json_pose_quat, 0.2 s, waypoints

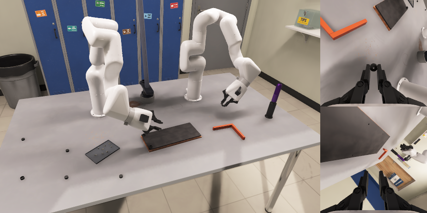R 452 -76 126, 5 86 -51, -60 44 67, 24. L 319 418 98, 8 -69 -72, -60 -61 52, 16. Camera 1318 -363 816, -80 28 -54, 32 95 2
{"right": {"position": [0.452, -0.076, 0.126], "rotation": [0.178, -0.263, 0.829, 0.461], "gripper": 0.024}, "left": {"position": [0.319, 0.418, 0.098], "rotation": [0.343, 0.884, -0.277, 0.154], "gripper": 0.016}}

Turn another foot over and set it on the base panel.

{"right": {"position": [0.445, -0.068, 0.137], "rotation": [0.187, -0.250, 0.787, 0.533]}, "left": {"position": [0.335, 0.366, 0.108], "rotation": [0.401, 0.859, -0.270, 0.169], "gripper": 0.010}}
